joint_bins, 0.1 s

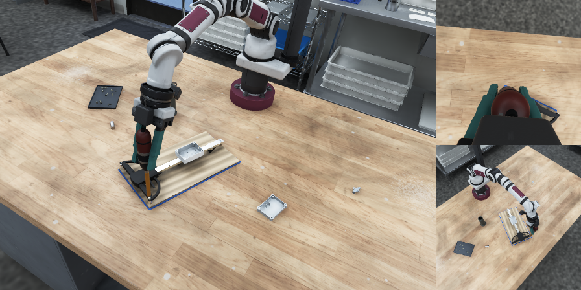R joints -1 57 46 -18 66 -16, 634 6 929, 36 0 -93, -1 -100 0, 32. Camera 1030 378 1448, -68 -33 -66, -50 86 8

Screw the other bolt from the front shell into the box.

128 128 130 129 126 129 2
